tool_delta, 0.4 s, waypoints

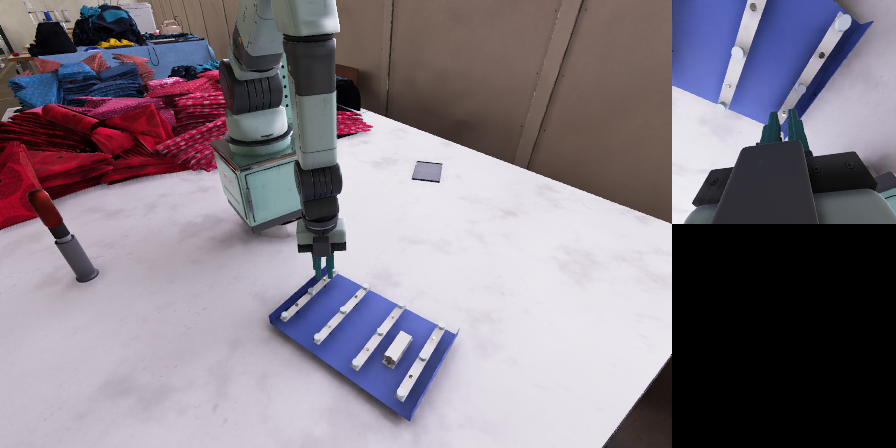R -39 493 522, 0 100 0, -100 0 -4, 14. Camera 553, -2 58 82, 100 3 0

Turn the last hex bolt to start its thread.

R499500503500500500486
